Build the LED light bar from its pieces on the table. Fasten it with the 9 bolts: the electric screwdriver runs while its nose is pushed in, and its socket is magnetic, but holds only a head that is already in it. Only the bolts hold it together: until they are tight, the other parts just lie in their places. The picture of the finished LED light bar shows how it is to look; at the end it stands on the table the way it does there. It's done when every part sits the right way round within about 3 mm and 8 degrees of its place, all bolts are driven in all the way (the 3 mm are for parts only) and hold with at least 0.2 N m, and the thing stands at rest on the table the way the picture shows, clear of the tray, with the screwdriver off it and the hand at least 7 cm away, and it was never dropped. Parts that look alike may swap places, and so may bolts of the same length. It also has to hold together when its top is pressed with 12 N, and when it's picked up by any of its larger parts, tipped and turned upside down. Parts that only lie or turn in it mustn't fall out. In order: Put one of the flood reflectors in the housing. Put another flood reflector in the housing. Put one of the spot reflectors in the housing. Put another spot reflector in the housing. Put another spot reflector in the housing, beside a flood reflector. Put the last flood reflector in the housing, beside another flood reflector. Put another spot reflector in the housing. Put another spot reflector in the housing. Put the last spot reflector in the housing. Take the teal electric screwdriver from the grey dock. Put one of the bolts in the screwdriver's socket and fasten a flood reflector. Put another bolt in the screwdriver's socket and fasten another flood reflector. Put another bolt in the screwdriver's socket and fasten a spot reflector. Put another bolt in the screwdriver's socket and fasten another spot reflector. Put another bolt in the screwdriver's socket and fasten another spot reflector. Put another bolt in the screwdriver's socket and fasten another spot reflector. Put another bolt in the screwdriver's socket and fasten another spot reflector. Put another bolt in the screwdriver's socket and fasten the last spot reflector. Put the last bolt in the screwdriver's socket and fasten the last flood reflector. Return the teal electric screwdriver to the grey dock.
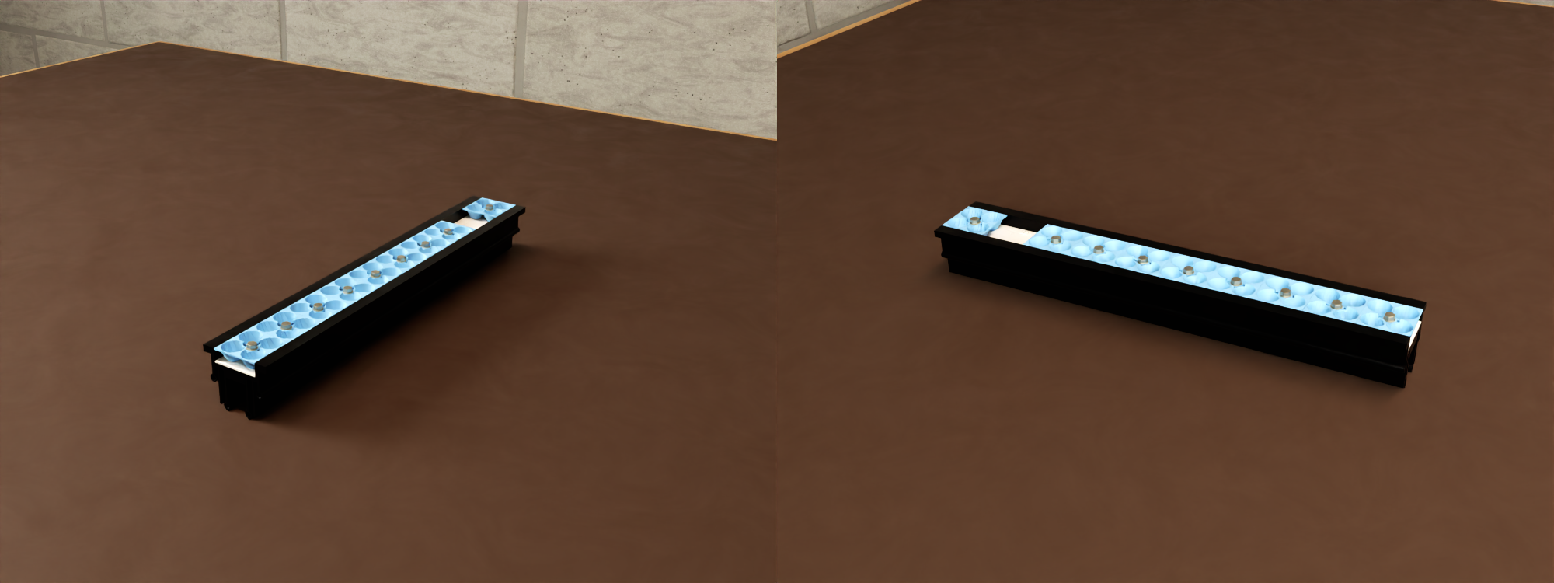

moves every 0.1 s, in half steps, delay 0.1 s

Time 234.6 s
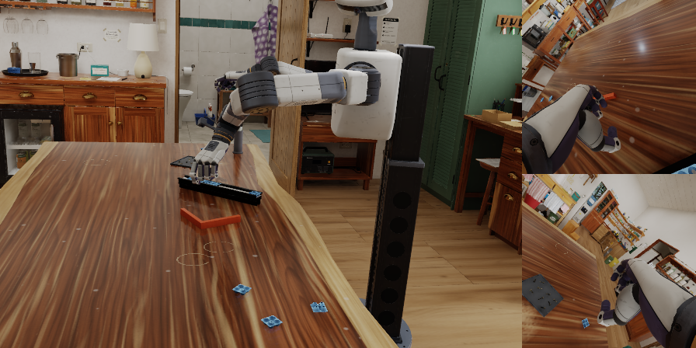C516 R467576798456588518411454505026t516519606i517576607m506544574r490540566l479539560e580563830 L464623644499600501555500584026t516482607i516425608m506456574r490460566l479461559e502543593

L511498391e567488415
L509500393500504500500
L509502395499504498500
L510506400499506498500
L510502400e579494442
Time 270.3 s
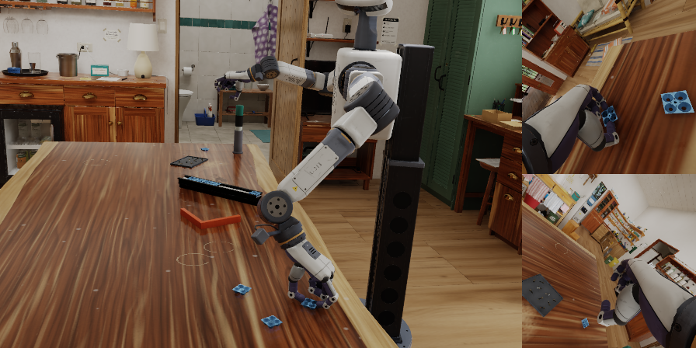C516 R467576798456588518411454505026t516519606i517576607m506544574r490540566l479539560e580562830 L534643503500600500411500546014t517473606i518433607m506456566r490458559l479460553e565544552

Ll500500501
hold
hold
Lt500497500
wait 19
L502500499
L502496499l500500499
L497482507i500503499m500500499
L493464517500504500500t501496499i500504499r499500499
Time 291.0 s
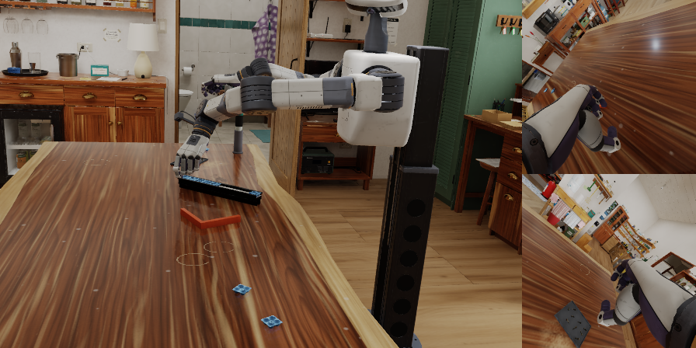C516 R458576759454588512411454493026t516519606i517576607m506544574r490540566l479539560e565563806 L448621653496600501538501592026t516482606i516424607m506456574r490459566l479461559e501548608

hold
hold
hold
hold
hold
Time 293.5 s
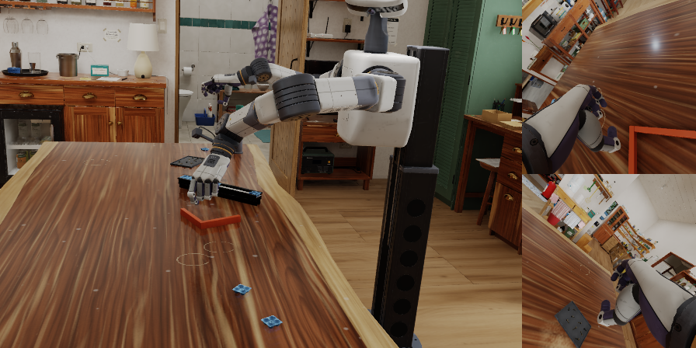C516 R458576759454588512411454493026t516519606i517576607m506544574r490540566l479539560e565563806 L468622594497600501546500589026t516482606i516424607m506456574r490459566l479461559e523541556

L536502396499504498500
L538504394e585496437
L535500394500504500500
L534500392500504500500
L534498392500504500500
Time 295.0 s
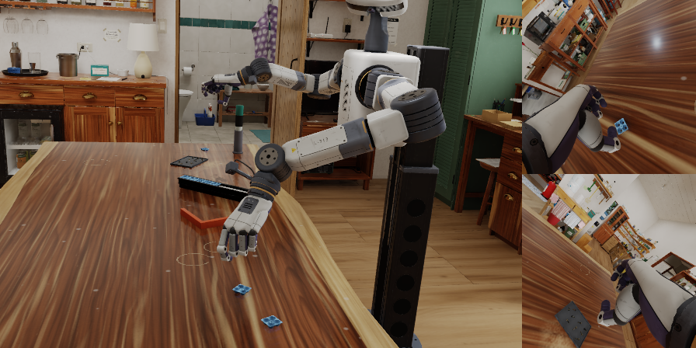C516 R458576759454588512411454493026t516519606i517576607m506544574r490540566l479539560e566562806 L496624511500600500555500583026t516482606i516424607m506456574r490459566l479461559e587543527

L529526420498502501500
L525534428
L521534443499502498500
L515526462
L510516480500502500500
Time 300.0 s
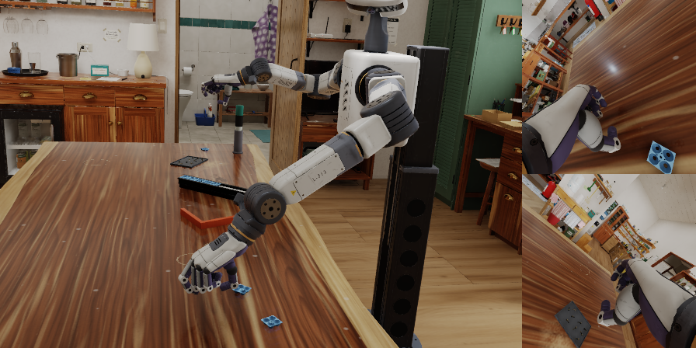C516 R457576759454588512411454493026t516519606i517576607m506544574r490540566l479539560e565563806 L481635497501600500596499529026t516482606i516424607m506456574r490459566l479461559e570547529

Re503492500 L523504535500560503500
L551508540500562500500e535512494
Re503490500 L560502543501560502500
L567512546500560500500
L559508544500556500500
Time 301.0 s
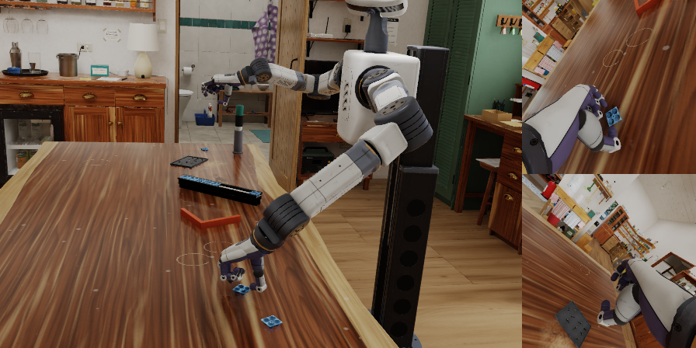C516 R458576759454588512411454493026t516519606i517576607m506544574r490540566l479539560e565563806 L497640513500600500585500448026t516482606i516424607m506456574r490459566l479461559e577549528

hold
L500500500
hold
hold
hold
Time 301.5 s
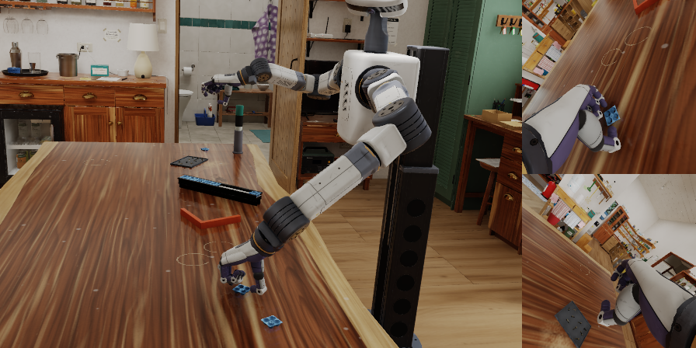C516 R458576759454588512411454493026t516519606i517576607m506544574r490540566l479539560e565563806 L497641513500600500585500448026t516482606i516424607m506456574r490459566l479461559e577549528

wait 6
L500502500
L500506500
L498510501
L498510501
L498508501
L500508500
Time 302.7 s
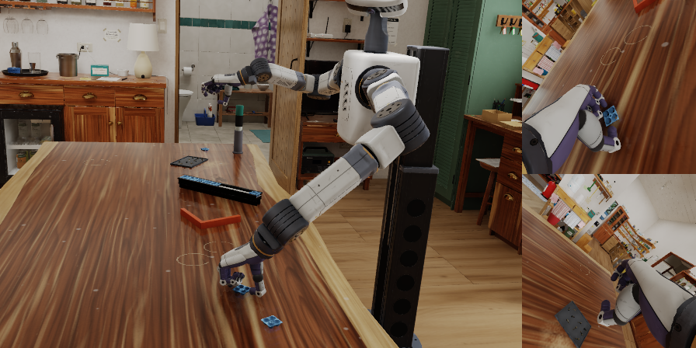C516 R458576759454588512411454493026t516519606i517576607m506544574r490540566l479539560e565563806 L497643514500600500585500448026t516482606i516424607m506456574r490459566l479461559e576550528

L500508500
L500508500
L500508500
L500500500t501500500i500500501
hold
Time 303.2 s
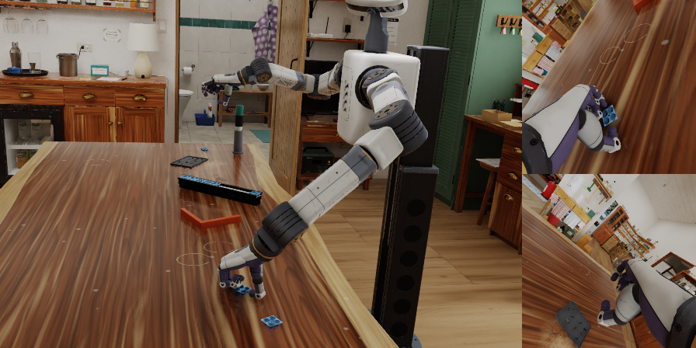C516 R458576759454588512411454493026t516519606i517576607m506544574r490540566l479539560e565563806 L497644514500600500585500448026t516482606i516425607m506456574r490459566l479461559e575551528

hold
Lt499500500
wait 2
Li500499500
Lt500499500i500502500
L502500499
L502498499t500497500i500504499m500500498r500500499l500500499
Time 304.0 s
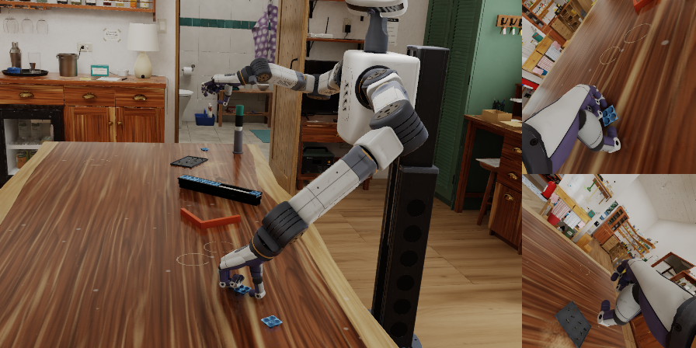C516 R458576759454588512411454493026t516519606i517576607m506544574r490540566l479539560e565563806 L497644514500600500585500448026t516482606i516425607m506456574r490459566l479461559e576550528

Lt501494499i501506498m500500497r500500497l500500497
L500498500t501494499i501506498m500500497
Lt501495499m500500497r500500497
Lt500496500i500503500m500500497r500500497l500500498
Lt500496500i500503500m500500497l501499498
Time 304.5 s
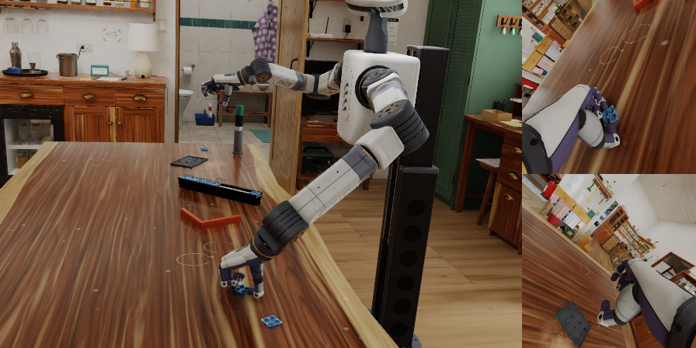C516 R458576759454588512411454493026t516519606i517576607m506544574r490540566l479539560e565563806 L497644514500600500585500448016t517475605i517432606m506456570r490459562l479461556e576550528

Li500504500m500500497r500500497l501499498
Lm500500497r500500497l500499498
Li500503500m500500497r499499498
Lm500499499
hold
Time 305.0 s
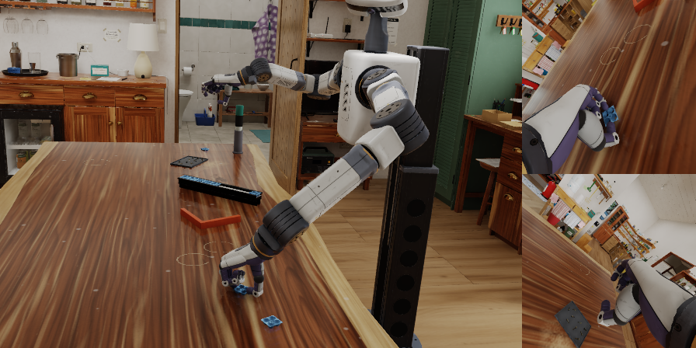C516 R458576759454588512411454493026t516519606i517576607m506544574r490540566l479539560e565563806 L497643513500600500585500448014t517473606i517433607m506455566r490458558l479460553e576550528

Lm500500501r500500501
Ll500500501
hold
Lm500500501
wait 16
L498502501
L498498501
L498490504m500500499l500500499
L498474511500504500500t501497499i501505499r500499499
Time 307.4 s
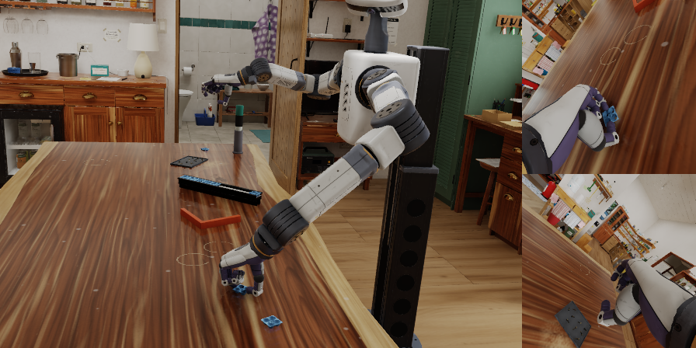C516 R458576759454588512411454493026t516519606i517576607m506544574r490540566l479539560e565563806 L497642514500600500585500448013t517473606i517434607m506456567r490459559l479460554e577550528

L497452524500508500500m500500498r500499498l500499498
L496430540500512500500
L492422555500516500500t500497499
L489430567500518500500
L486450576500520500500
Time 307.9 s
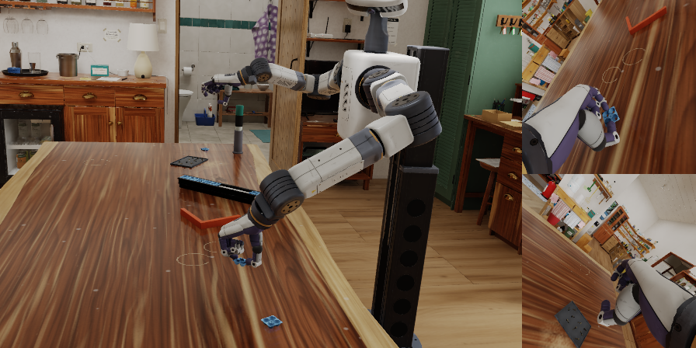C516 R458575759454588512411454493026t516519606i517576607m506544574r490540566l479539560e565563806 L495626525500600499579500439013t518473607i518434607m506456565r490458557l479459552e583544527

L487472588502524499500i500504498
L490490596502528499500
L488498600502528499500
L485500604500528500500
L485502606500528500500
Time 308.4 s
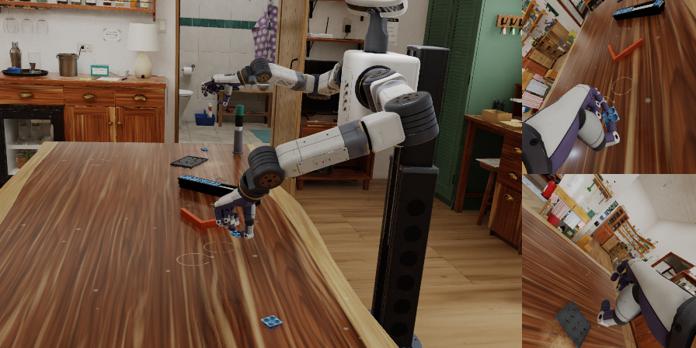C516 R458576759454588512411454493026t516519606i517576607m506544574r490540566l479539560e565563806 L492623547500600500564500423013t518473607i517434607m506456565r490458557l479459552e582545527

L486502611500530500500
L489500609502528499500
L488498607502528499500e450510509
L488498607501528502500
L487500605501528502500
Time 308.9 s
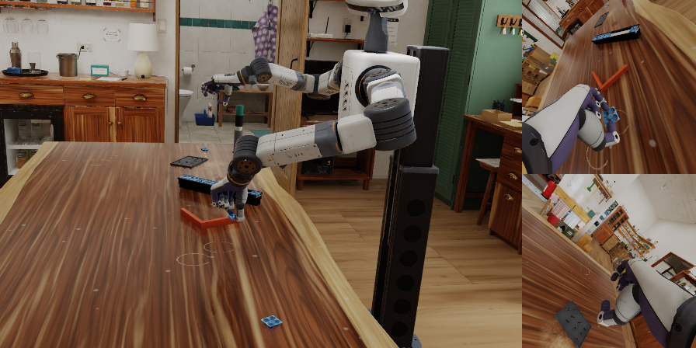C516 R458575759454588512411454493026t516519606i517576607m506544574r490540566l479539560e565563806 L489623575500600499542499409013t518473607i517434607m506456565r490458557l479459552e571548529

L489500606502530499500t499497499
L487496605502530499500e429514524
L485498606500528500500
L485500606500528500500
L490500603500528500500
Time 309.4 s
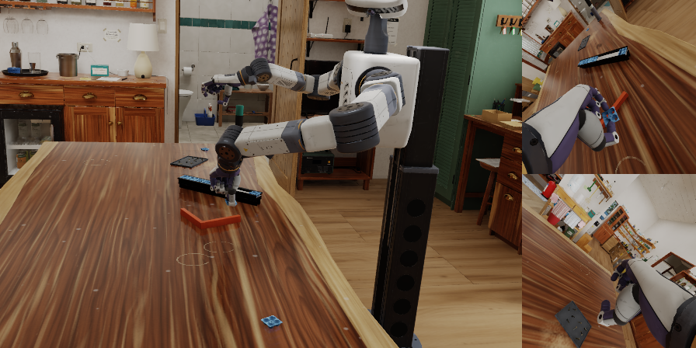C516 R458576759454588512411454493026t516519606i517576607m506544574r490540566l479539560e565563806 L485622603500600500518500402013t517473607i517434607m506456565r490458557l479459552e554552534

L490500600501528502500l500500501
L489500606501528502500e422512553
L486500608500528500500
L484498605500528500500
L483498603500528500500
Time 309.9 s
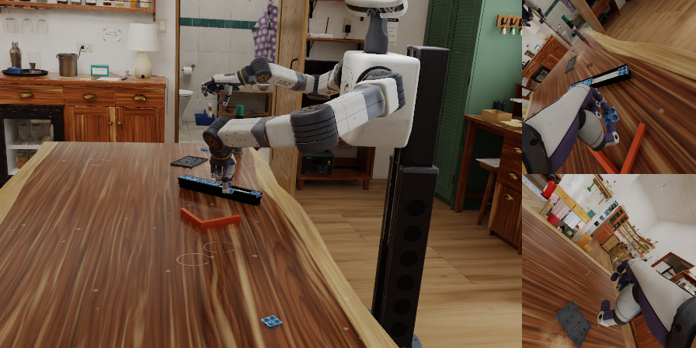C516 R458576759454588513411454493026t516519606i517576607m506544574r490540566l479539560e565563806 L482622630500600500492500400013t517473607i517434607m506456565r490458557l479459553e533556547

L483498603500528500500e429510583
L487500605501528502500
L487502603501528502500
L489508599500528500500e447512594
L488514590500524500500
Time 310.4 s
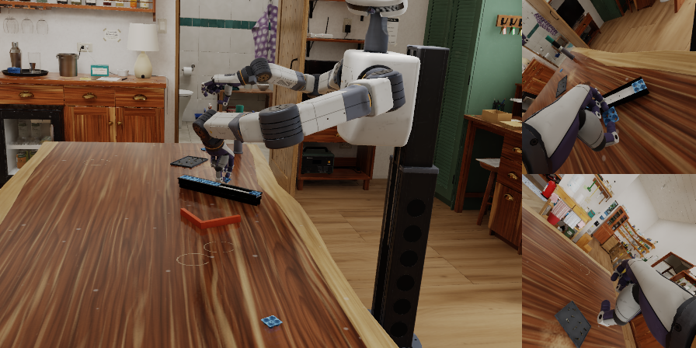C516 R458576759454588513411454493026t516519606i517576607m506544574r490540566l479539560e565563805 L478623657500600500467500406013t517473607i517434607m506456565r490458557l479459553e516560569

L491526577501520502500
L496536567501518502500
L498534553500516500500
L498528536500510500500
L498516518
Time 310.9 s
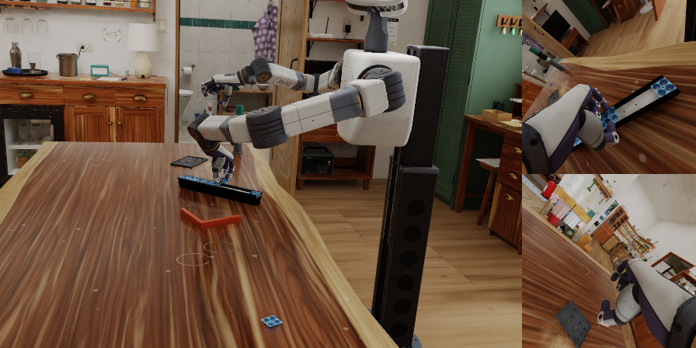C516 R458576759454588512411454493026t516519606i517576607m506544574r490540566l479539560e565562805 L476630674500600500451500413013t517473607i517434607m506456565r490458557l479459553e508565590

L499508506501502502500
hold
L500500500
hold
hold
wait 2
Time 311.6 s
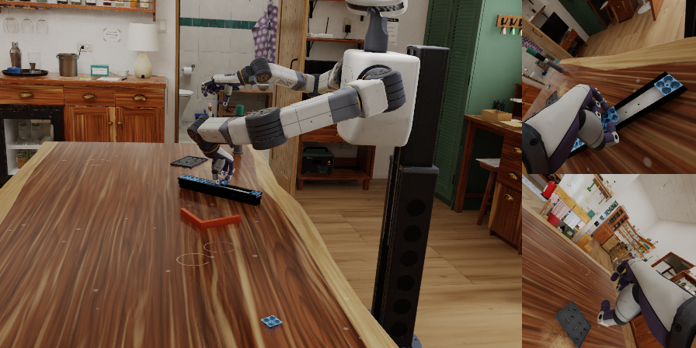C516 R458576759454588512411454493026t516519606i517576607m506544574r490540566l479539560e565562806 L476631676500600500450500413013t517473607i517434607m506456565r490458557l479459553e508567593

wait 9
L500500500499500498500
hold
hold
hold
hold
L498502501498500497500
L494508502493500490500
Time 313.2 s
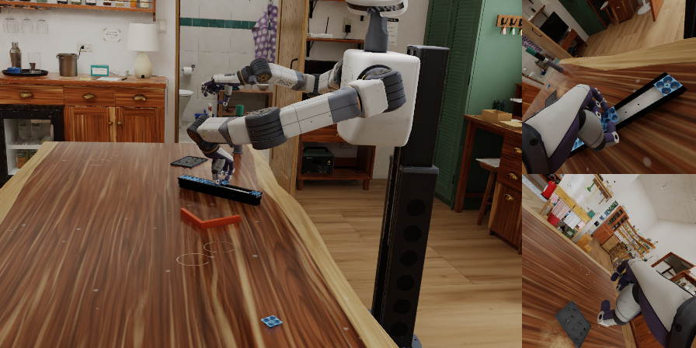C516 R458576759454588512411454493026t516519606i517576607m506544574r490540566l479539560e565562806 L476631676500600500450500413013t517473607i517434607m506456565r490458557l479459553e508567593

L492510503492500489500
L495510503493502490500
L497508500
L502506499499500498500
L500506497e499496498
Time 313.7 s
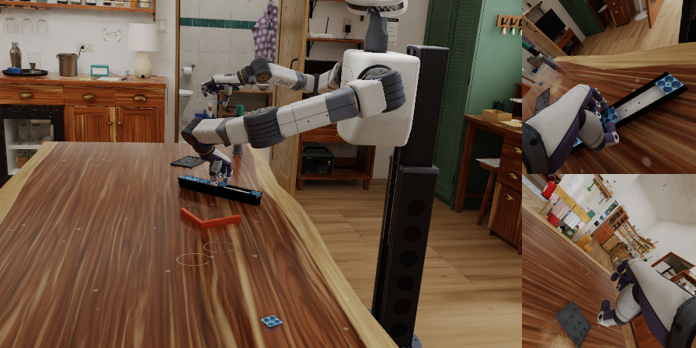C516 R458576759454588512411454493026t516519606i517576607m506544574r490540566l479539560e565562806 L475634676508600495449499414013t517473607i517434607m506456565r490458557l479459553e506567599

L500506500
L500506500
L500506500
L500500500
hold
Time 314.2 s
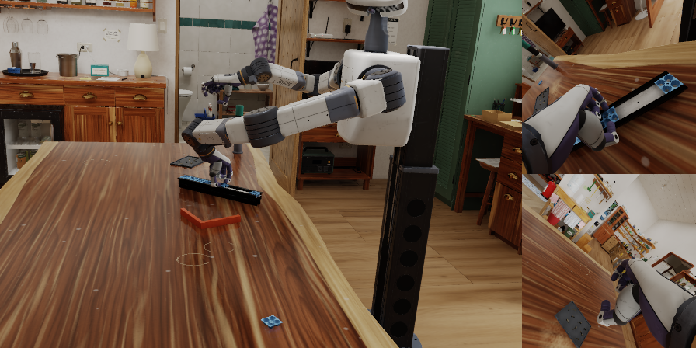C516 R458575759454588512411454493026t516519606i517576607m506544574r490540566l479539560e565562806 L475634676508600495450499414013t517473607i517434607m506456565r490458557l479459553e506567599

hold
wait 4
Lt500498499i500503499
Lt500499500i500501500
Lt500501500i500499500
Lt500502500i500498500
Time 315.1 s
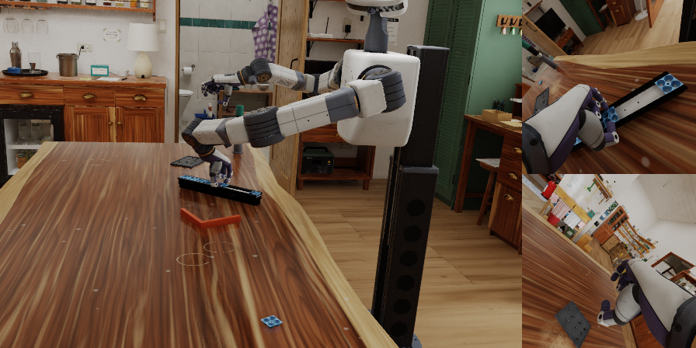C516 R458576759454588512411454493026t516519606i517576607m506544574r490540566l479539560e565562806 L475634676508600495450499414013t517473607i517434607m506456565r490458557l479459553e506567599

hold
hold
L502500499t499504500i499496500m500500502r500501502l501501501
Lt500503500m500501504r500501503l501501503
hold
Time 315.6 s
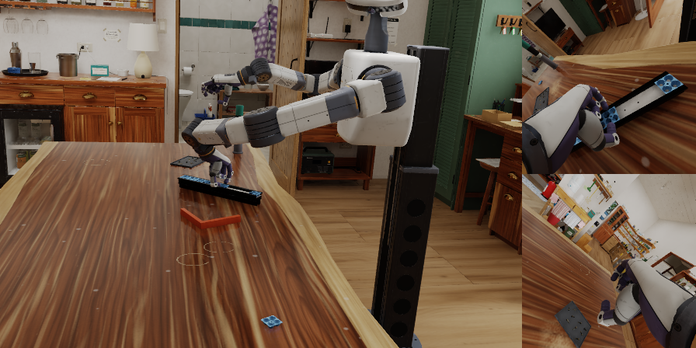C516 R458576759454588512411454493026t516519606i517576607m506544574r490540566l479539560e565562806 L475634676508600495450499414016t516475607i517432607m506456565r490458558l478459553e506567599

hold
Lt500503500i500497500m500500502r500500502l500501501
Lm500500503r500501503l500500502
Lm500500504r500501504l500500502
Lr500501503l500500502
Lt500501500i500498500m500499502r500500503l500501502
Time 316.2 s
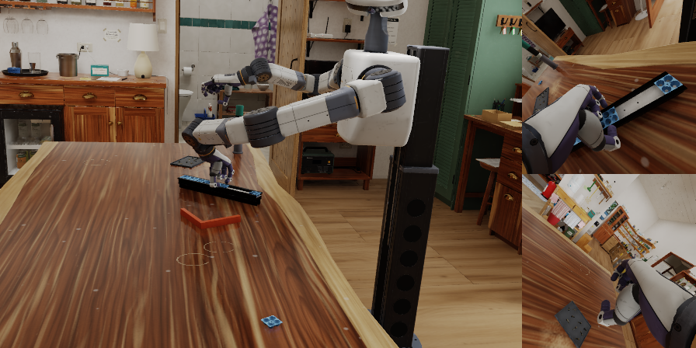C516 R458576759454588512411454493026t516519606i517576607m506544574r490540566l479539560e565562806 L475634676508600495450499414024t516480607i517426607m506457572r490460563l479460557e506567599

hold
Lt500501500m500500501
Lm500500501
hold
L498496501
L498492501
L497484500
L499478498
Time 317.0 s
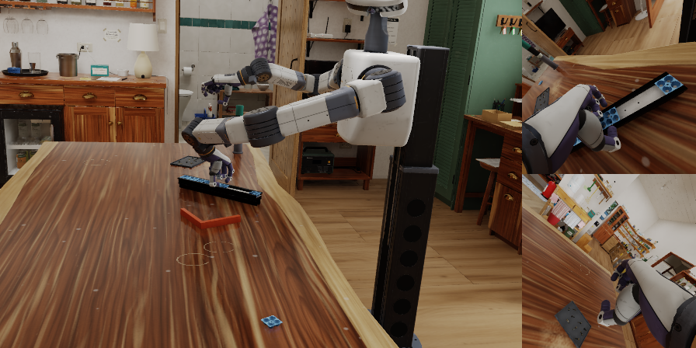C516 R458576759454588512411454493026t516519606i517576607m506544574r490540566l479539560e565562806 L475633676508600495450499414026t516481607i517424607m506456574r490460566l479461559e506566599

L499470498
L500468500
L501478502
hold
L500500500
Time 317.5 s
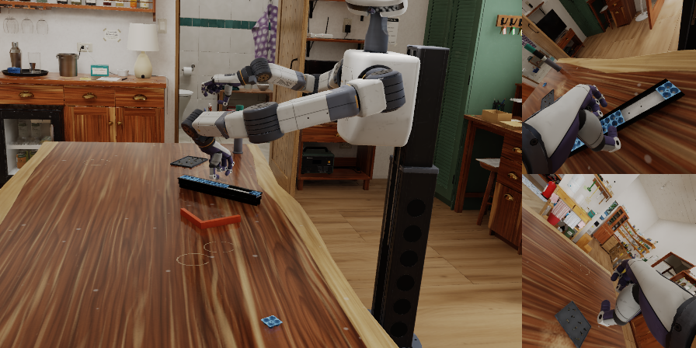C516 R458576759454588512411454493026t516519606i517576607m506544574r490540566l479539560e565562806 L475627676507600495450499414026t516481607i517424607m506456574r490460566l479461559e506564597

hold
hold
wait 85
L500500497
L504496485500496500500
L506492467500488500500
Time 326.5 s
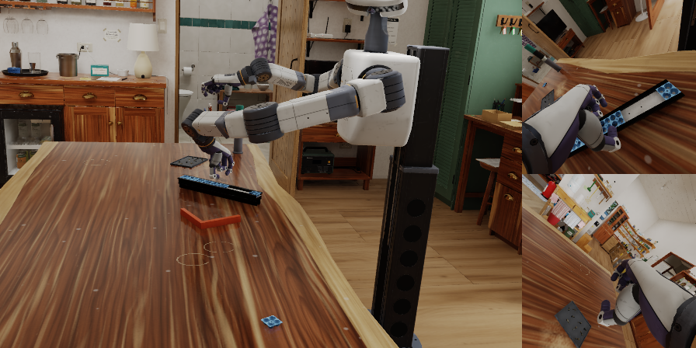C516 R458576759454588512411454493026t516519606i517576607m506544574r490540566l479539560e565562806 L475627676508600495450499414026t516481607i517424607m506456574r490460566l479461559e506564596

L509486437501480502500e518486418
L515482411501472502500
L517486397500466500500
L517494392500464500500e555486385
L515500391500462500500
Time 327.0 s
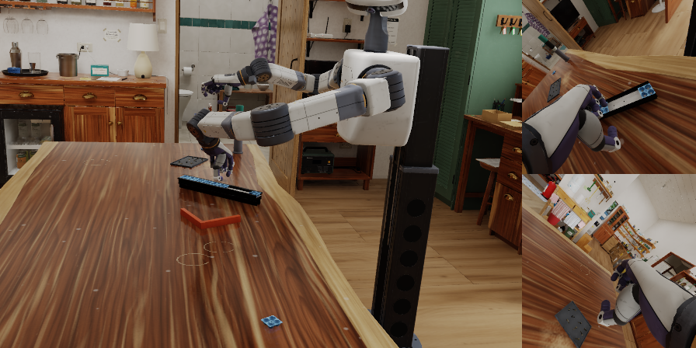C516 R458576759454588512411454493026t516519606i517576607m506544574r490540566l479539560e566562806 L478624659507600496468499405026t516481607i517424607m506456574r490460566l479461559e512561576

L514502392500462500500
L517502392500462500500e574484408
L515500391501464502500
L517498392501464502500
L517498390500464500500
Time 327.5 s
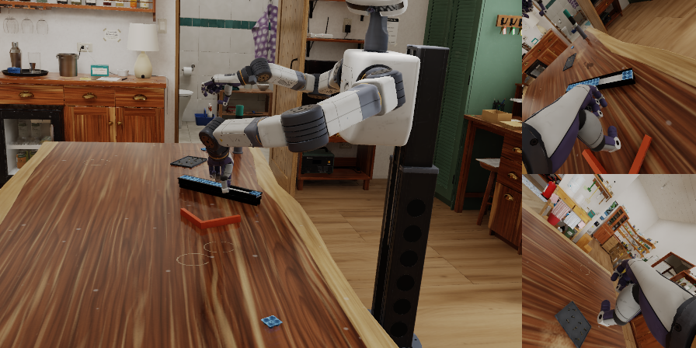C516 R458576759454588512411454493026t516519606i517576607m506544574r490540566l479539560e566562806 L482624631507600499501499400026t516481607i517424607m506456574r490460566l479461559e531557550

L513496390498462501500e585476440
L512496389498462501500
L513498390498464501500
L517500390500464500500
L519504388500462500500
